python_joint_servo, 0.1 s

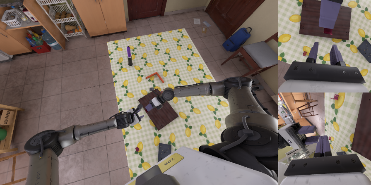R joints 30 59 -77 115 99 -30 20, 310 -157 177, -3 80 -59, 2 -59 -80, 0. L joints 58 21 -110 112 35 -38 22, 302 -81 175, 2 -64 -77, -100 -3 0, 36. Torso joints 510. Base. Camera 209 -27 873, 32 -17 -93, -48 -88 0
right.servo_j([0.516, 1.037, -1.341, 2.004, 1.734, -0.530, 0.345])
right.gripper.move(0.000)
left.servo_j([1.017, 0.360, -1.921, 1.953, 0.616, -0.655, 0.382])
left.gripper.move(0.036)
torso.move(0.510)
base.move(0.000, 0.000, 0.000)

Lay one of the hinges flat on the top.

right.servo_j([0.591, 1.006, -1.359, 1.961, 1.718, -0.694, 0.319])
left.servo_j([1.027, 0.449, -1.901, 2.028, 0.600, -0.744, 0.444])
